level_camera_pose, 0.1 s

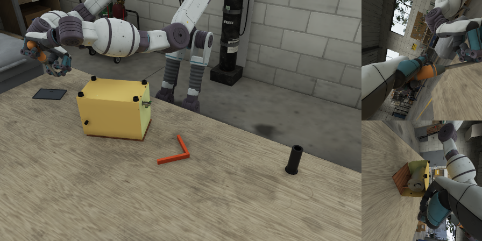R -545 647 1232, -7 62 -78, 98 -9 -16, 0, tips 24 49 133, 28 65 135, 9 55 86. L -599 529 1111, -61 74 -28, 72 37 -59, 0, tips 86 -117 98, 31 -39 87, 7 -41 72. Base. Camera 856, 0 58 81, 100 0 0
R364662558493562422598491484000t500500500i500500500m500500500 L350632528439574472572537441000t500500500i500500500m500500500 B500500500

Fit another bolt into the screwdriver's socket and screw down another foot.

R364662558481561423596497474000t500503499i500498499m500500499 Lt498499501i501500494m500495497
